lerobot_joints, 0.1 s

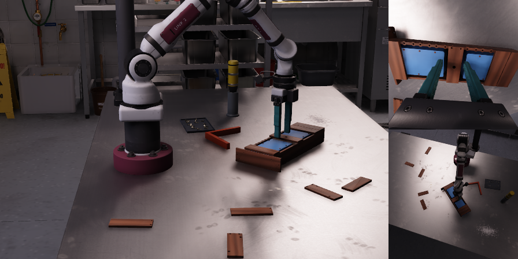R joints -11 41 98 -12 48 40, 418 80 64, 0 0 -100, 67 74 0, 46. Camera 49 -1636 621, 6 95 -30, 100 -6 -1
{"j1.pos": -10.8, "j2.pos": 40.7, "j3.pos": 98.2, "j4.pos": -12.3, "j5.pos": 47.5, "j6.pos": 40.3, "grip.pos": 58}

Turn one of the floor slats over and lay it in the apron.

{"j1.pos": -7.1, "j2.pos": 38.2, "j3.pos": 99.7, "j4.pos": -14.5, "j5.pos": 47.5, "j6.pos": 39.3, "grip.pos": 58}
